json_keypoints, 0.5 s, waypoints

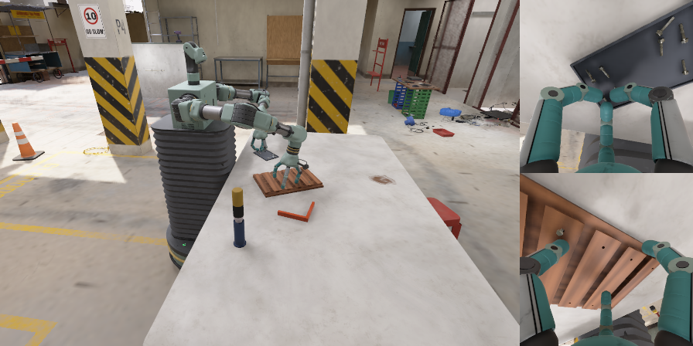R 541 -264 47, -19 -9 -98, -88 -43 21, 110, tips 0 -64 146, 54 31 147, -54 31 147. L 357 162 17, 0 0 -100, 72 -69 0, 12, tips 0 14 133, 12 -7 133, -12 -7 133. Base. Camera 585 -1430 702, -13 88 -47, 99 14 0
{"right": {"points": [563.3, -254.0, 164.0, 597.6, -236.5, 33.1, 483.5, -292.0, 60.0], "thumb": [0.0, -64.1, 146.2], "index": [53.5, 31.0, 146.8], "middle": [-54.4, 30.8, 146.6]}, "left": {"points": [357.0, 162.6, 137.0, 368.5, 151.4, 17.0, 345.2, 173.6, 17.0], "thumb": [0.0, 14.0, 132.8], "index": [12.1, -7.4, 132.8], "middle": [-12.3, -6.8, 132.6]}, "base": [0.0, 0.0, 0.000]}

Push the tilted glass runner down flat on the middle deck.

{"right": {"points": [563.2, -254.3, 161.5, 595.2, -237.9, 30.4, 483.2, -292.4, 58.4], "thumb": [0.0, -60.3, 147.3], "index": [53.8, 31.3, 146.7], "middle": [-54.7, 30.9, 146.6]}, "left": {"points": [357.1, 162.5, 137.0, 368.6, 151.3, 17.0, 345.3, 173.5, 17.0], "thumb": [0.0, 14.2, 133.0], "index": [12.4, -7.6, 132.1], "middle": [-12.2, -6.6, 132.7]}, "base": [0.0, -0.1, 0.000]}
